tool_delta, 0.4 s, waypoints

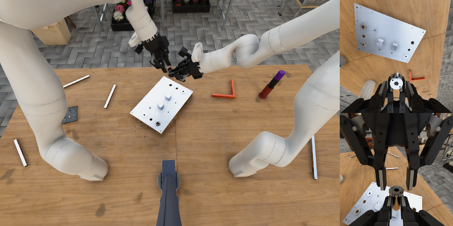R 17 561 522, -79 57 23, 28 0 96, 15. L -17 524 533, 42 90 -13, 29 0 96, 39. Camera 808, 0 87 49, 100 0 0

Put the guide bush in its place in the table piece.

R500500500500500500485 L499500509500501500500
